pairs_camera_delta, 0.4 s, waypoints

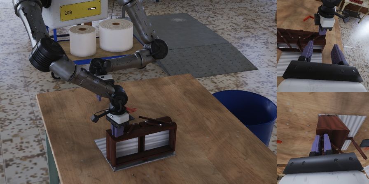R -87 169 1811, -2 88 47, -61 -38 69, 10. L -140 15 1905, 30 73 -61, -94 13 -31, 54. Base. Camera 1174, 2 -89 -46

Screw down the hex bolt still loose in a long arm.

R: position x=+0 y=+0 z=+0 rotation rx=+1.0 ry=-48.8 rz=-25.6 | L: position x=+0 y=+0 z=+0 rotation rx=-0.2 ry=+0.4 rz=+0.3 | base forward=+0 left=+0 turn_left=+0.0
